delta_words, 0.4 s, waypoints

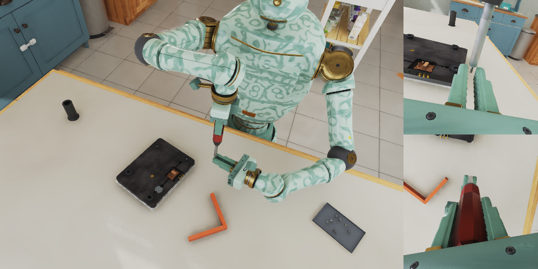R 80 632 545, 0 100 0, 22 0 98, 30. L 89 800 539, -82 10 56, 57 0 82, 10. Base. Camera 1671, 3 78 63, 100 -4 0

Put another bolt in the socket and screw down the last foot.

R left 24 down 2 near 2 close 10 L right 47 up 1 near 26 tipnear 5 tipright 4 close 1
